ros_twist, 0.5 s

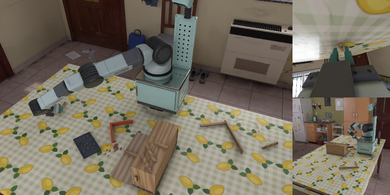R 302 -543 789, -67 -22 -71, 31 -95 0, 23. Camera 1009 379 1735, -69 -33 -64, -42 91 -2

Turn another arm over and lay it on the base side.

twist: {linear: {x: -0.001, y: -0.001, z: -0.015}, angular: {x: 0.00, y: 0.00, z: 0.02}}
gripper: {position: 0.023}
